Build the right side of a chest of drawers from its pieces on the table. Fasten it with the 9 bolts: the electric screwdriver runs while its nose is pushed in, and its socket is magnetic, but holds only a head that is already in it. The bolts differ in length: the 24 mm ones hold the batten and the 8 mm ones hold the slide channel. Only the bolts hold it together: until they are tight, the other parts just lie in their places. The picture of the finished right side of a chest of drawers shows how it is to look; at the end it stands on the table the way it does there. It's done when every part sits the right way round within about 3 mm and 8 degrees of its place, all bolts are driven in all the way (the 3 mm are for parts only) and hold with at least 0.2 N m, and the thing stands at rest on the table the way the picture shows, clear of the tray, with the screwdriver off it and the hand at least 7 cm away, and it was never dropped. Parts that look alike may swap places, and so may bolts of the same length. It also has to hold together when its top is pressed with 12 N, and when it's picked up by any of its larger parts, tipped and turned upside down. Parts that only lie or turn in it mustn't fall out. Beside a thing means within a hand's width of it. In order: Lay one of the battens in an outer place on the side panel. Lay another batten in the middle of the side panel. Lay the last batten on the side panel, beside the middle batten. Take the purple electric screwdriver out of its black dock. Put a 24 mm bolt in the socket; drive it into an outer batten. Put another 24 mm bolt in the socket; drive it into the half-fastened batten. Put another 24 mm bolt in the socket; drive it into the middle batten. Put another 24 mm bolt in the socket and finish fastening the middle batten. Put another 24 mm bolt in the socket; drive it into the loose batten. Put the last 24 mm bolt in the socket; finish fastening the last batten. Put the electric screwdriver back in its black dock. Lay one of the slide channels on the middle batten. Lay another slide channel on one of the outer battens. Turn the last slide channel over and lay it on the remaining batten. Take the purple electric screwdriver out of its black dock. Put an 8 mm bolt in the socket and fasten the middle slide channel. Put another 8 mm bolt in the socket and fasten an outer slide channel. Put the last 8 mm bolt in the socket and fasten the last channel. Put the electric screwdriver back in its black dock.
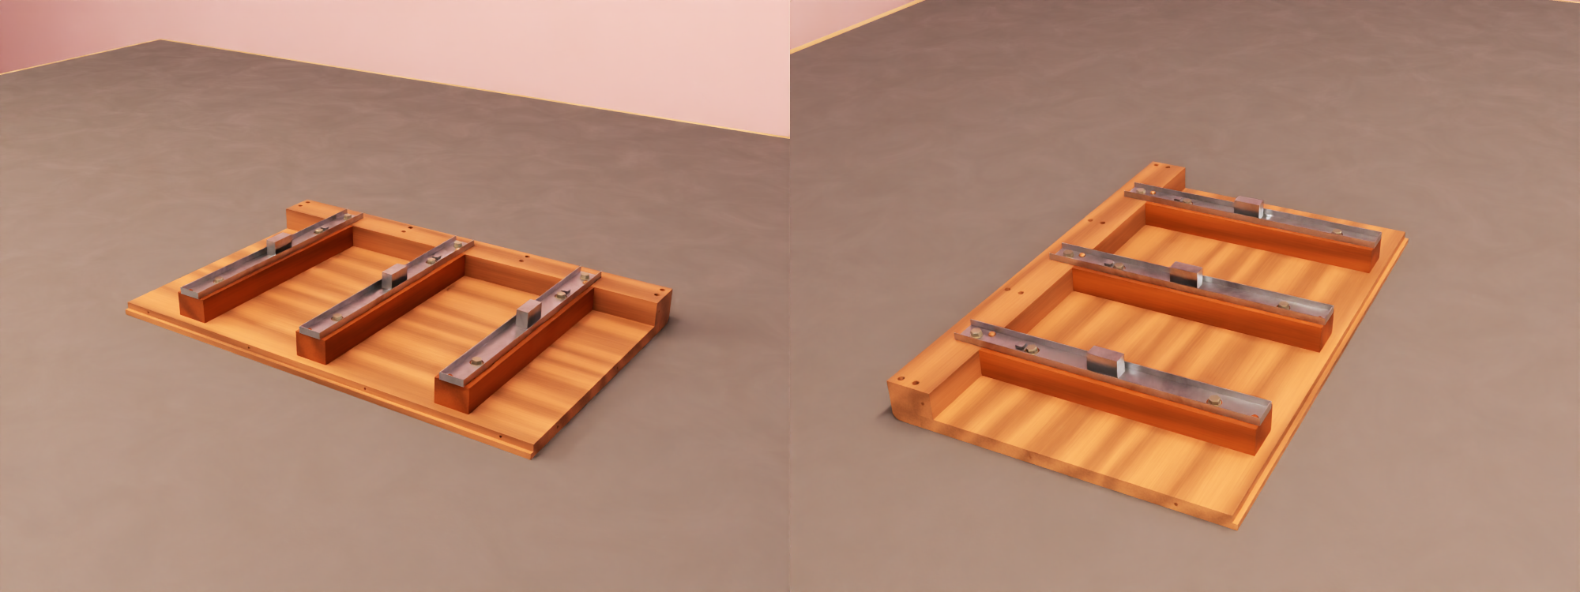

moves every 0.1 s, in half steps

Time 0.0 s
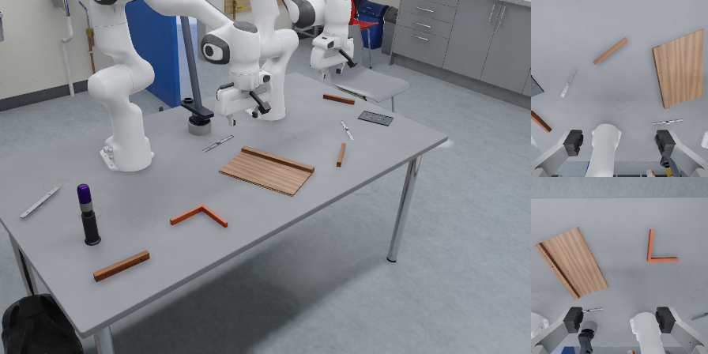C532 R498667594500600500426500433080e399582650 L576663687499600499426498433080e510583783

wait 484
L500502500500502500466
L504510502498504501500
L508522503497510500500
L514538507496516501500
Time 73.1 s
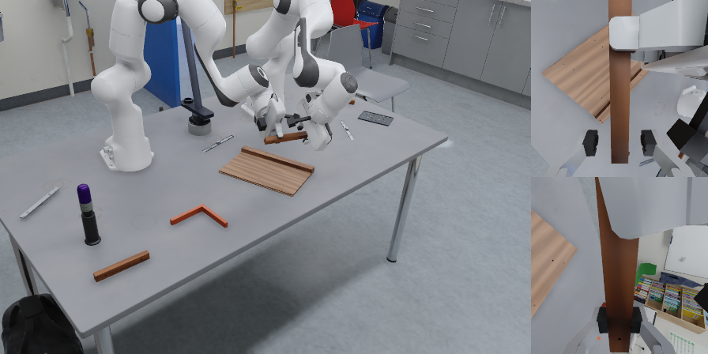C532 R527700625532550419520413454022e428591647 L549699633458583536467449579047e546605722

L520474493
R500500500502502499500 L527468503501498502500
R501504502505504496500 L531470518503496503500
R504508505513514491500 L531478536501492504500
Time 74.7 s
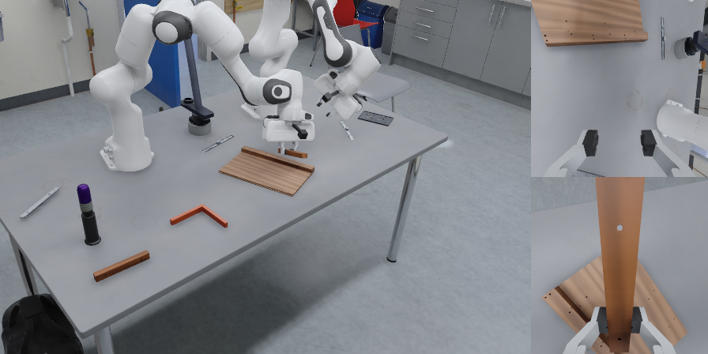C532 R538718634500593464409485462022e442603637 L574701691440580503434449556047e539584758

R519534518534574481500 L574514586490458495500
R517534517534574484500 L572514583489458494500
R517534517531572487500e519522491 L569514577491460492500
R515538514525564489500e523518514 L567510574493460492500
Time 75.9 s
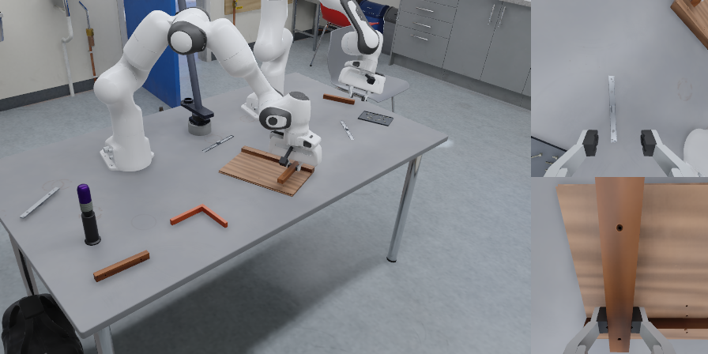C532 R545736638501600501411500546022e453613641 L617709744479585452405470488047e541583773

L522520605505462490500
L516518605505464490500
L512516603506466492500
L511518604509466492500
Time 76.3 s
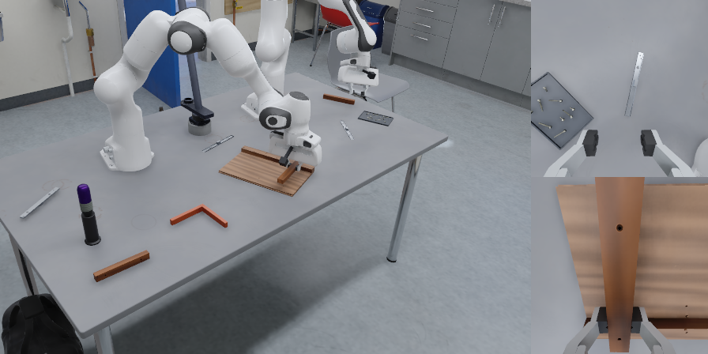C532 R545736638501600501411501546022e453613641 L621713766497587451410477463047e541583777

L508520610510466494500
L499520609510466494500
L490518604512466495500
L472520596511466498500
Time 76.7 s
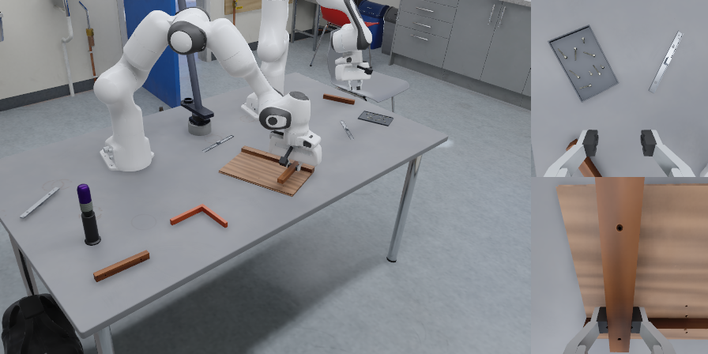C532 R545736638501600501411501546022e453613641 L621716786511590458420483443047e542584780

L456522593511466498500
L447522591513466500500
L441522585513468502500
L439524582513470502500
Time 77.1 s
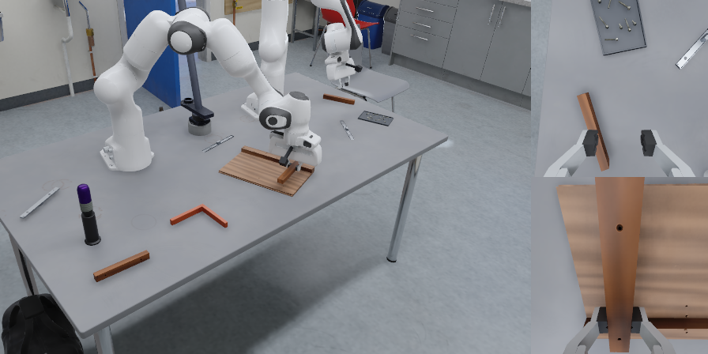C532 R545736638501600501411501546022e453613641 L610721808522593471439490422047e541583783

L436524585514470504500
L442528577514474507500
L456534565512478505500
L473538545511484504500
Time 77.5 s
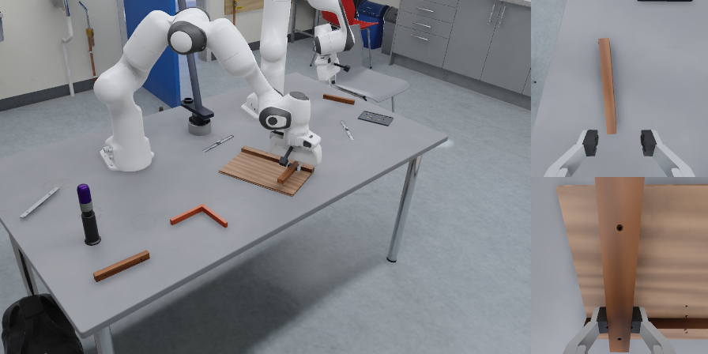C532 R545736638501600501411501546022e453613641 L598727824524596483455496411047e545585785

L487534527507490502500
L498526513
L503520503501498502500
L503514497
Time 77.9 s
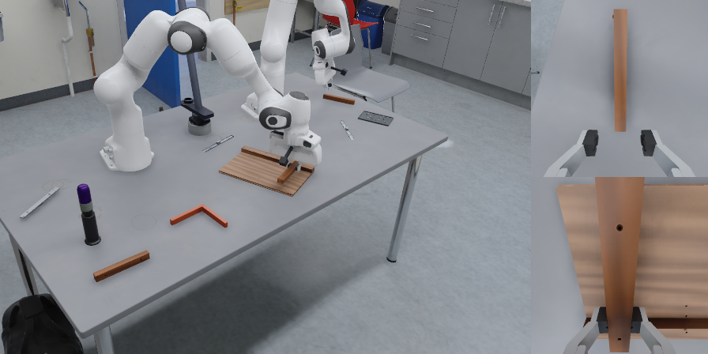C532 R545736638501600501411501546022e453613641 L597733828524596488460498409047e555588784

L502506499
hold
hold
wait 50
R500502500
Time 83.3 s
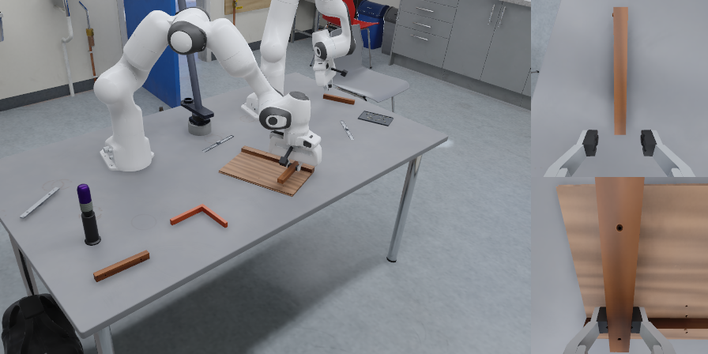C532 R545736638501600501411501546022e453613641 L597733828523597488460498409047e556589784

R500504500
R500510500
R500514500
R498518501
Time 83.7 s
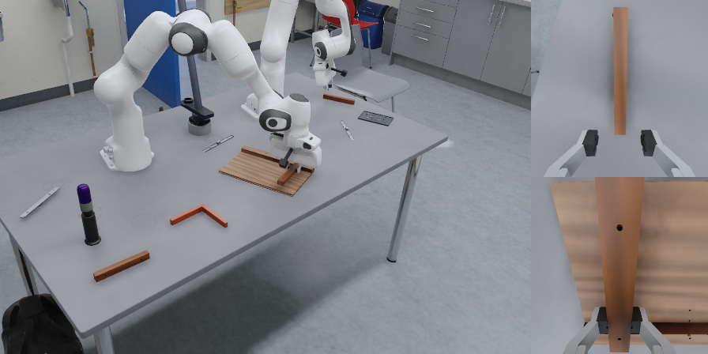C532 R545738638501600501411500546022e453614641 L597733828523597488460498409047e556589784

R500520500500498500500
R501518502
R500512500
R501506502
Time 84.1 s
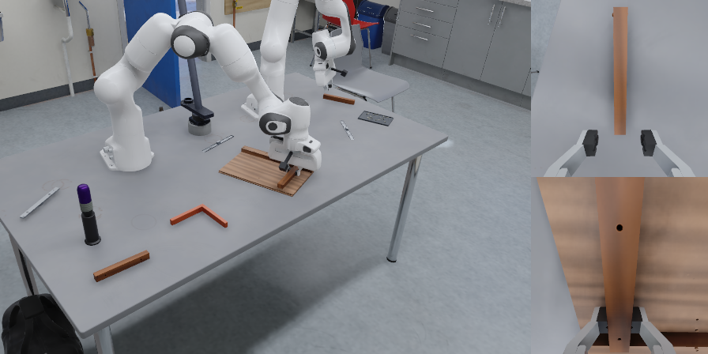C532 R545741639501600501411500545022e455616641 L597733828523597488460498409047e556589784

hold
hold
hold
hold
Re503498521
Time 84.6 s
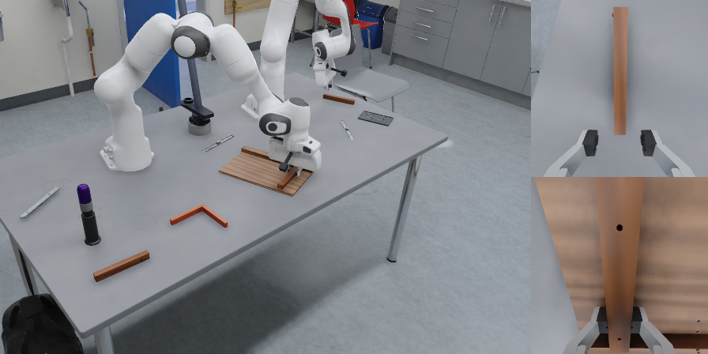C532 R545742639501600501411500546022e455616641 L597733828523597488460498409047e556589784

hold
hold
hold
hold
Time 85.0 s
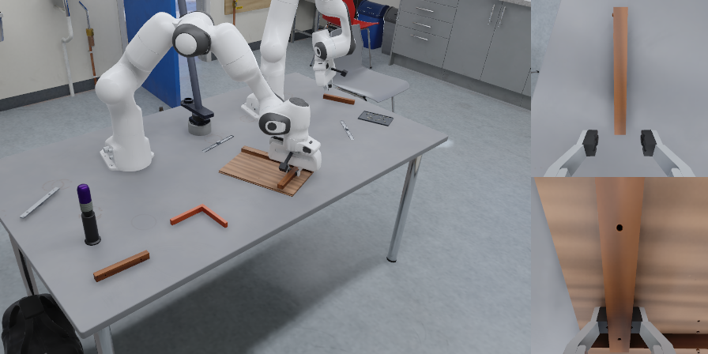C532 R545742639501600501411500545022e455616644 L597733828523597488460498409047e556589784

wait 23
R498500501
hold
R500502500
R500504500
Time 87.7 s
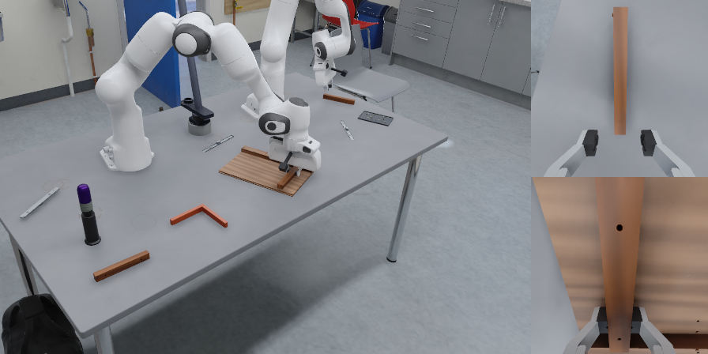C532 R545742639501600501411501545022e455616644 L597733828523597488460498409047e556589784

R500506500
R500506500
hold
R499504498
